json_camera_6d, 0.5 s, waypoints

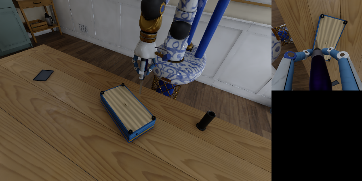R 29 -76 564, -9 72 69, -94 16 -29, 24, tips 0 -20 144, 21 12 145, -15 8 143. Base. Camera 577, 9 -73 -68
{"arm": {"position": [0.029, -0.076, 0.564], "rotation": [0.320, 0.673, -0.667, -0.943, 0.159, -0.292], "gripper": 0.024, "thumb": [0.000, -0.020, 0.144], "index": [0.021, 0.012, 0.145], "middle": [-0.015, 0.008, 0.143]}, "base": [0.000, 0.000, 0.000]}

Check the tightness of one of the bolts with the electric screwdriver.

{"arm": {"position": [-0.108, -0.108, 0.581], "rotation": [0.319, 0.675, -0.665, -0.942, 0.151, -0.298], "gripper": 0.010, "thumb": [0.000, -0.004, 0.136], "index": [-0.006, -0.005, 0.128], "middle": [0.007, 0.001, 0.130]}, "base": [0.000, 0.000, 0.000]}
